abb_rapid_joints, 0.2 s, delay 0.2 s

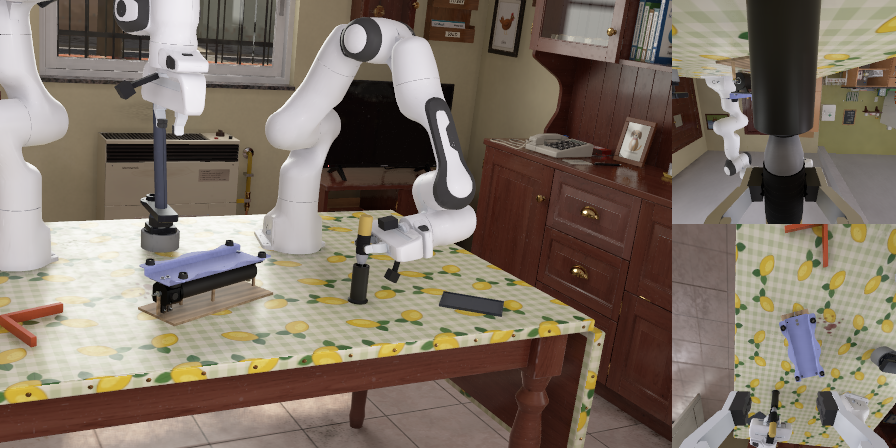R joints 30 -10 -2 118 -1 73 -72, 509 -130 416, 0 -1 -100, -98 -18 0, 56. L joints -30 26 5 133 60 88 -160, 473 347 137, -4 -98 -18, 100 -4 0, 31. Camera 2086 -572 699, -85 45 -27, 44 89 9
T_ROB_R: MoveAbsJ [29.7,-10.2,-2.2,117.6,-0.6,72.7,-72.4], vmax, fine, tool0;
T_ROB_R: g_MoveTo 56.2;
T_ROB_L: MoveAbsJ [-29.8,25.8,5.4,133.0,60.1,87.6,-159.9], vmax, fine, tool0;
T_ROB_L: g_MoveTo 31.2;

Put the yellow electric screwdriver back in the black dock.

T_ROB_R: MoveAbsJ [29.7,-10.2,-2.2,117.6,-0.6,72.7,-72.5], vmax, fine, tool0;
T_ROB_L: MoveAbsJ [-29.7,26.2,5.3,132.9,60.1,87.3,-160.3], vmax, fine, tool0;
T_ROB_L: g_MoveTo 27.2;
